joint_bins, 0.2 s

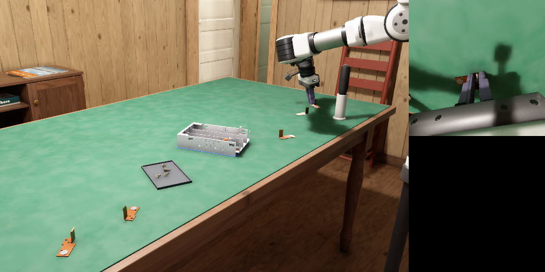R joints -9 73 95 82 94 75 -126, 677 -360 781, -16 -19 -97, 80 -60 -1, 11. Torso joints 678. Base. Camera -80 1170 1224, 63 -69 -35, -74 -68 0

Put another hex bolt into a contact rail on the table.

122 121 122 123 117 125 143 0 128 128 128 128
